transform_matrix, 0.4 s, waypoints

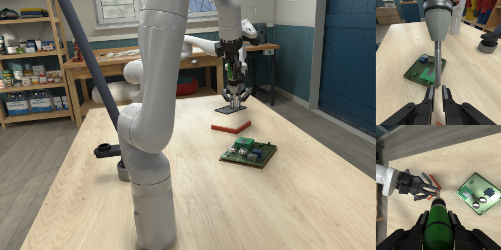R 387 110 1060, 17 44 -88, 4 -90 -44, 37. L 424 211 903, -28 -77 -58, -94 34 0, 14. Camera 71 -945 1265, 12 93 -34, 99 -16 -7
right matrix: 0.985 0.038 0.170 0.387 -0.041 -0.897 0.439 0.110 0.169 -0.439 -0.882 1.060; gripper: 0.037
left matrix: -0.199 -0.939 -0.280 0.424 -0.542 0.343 -0.767 0.211 0.816 0.000 -0.577 0.903; gripper: 0.014

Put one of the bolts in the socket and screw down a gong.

right matrix: 0.989 0.027 0.146 0.381 -0.031 -0.924 0.382 0.096 0.146 -0.382 -0.913 1.060; gripper: 0.028
left matrix: -0.211 -0.939 -0.272 0.434 -0.567 0.344 -0.749 0.215 0.796 -0.004 -0.605 0.905
